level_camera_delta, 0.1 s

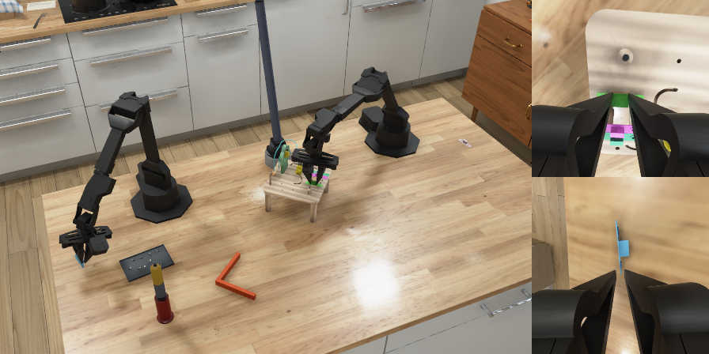R -579 1279 1192, -23 96 -17, 77 29 57, 9. L 144 1193 1462, 1 100 3, -94 0 34, 17. Camera 1310, -1 63 78, 100 1 0

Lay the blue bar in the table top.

R500508497 L499501500500500500495
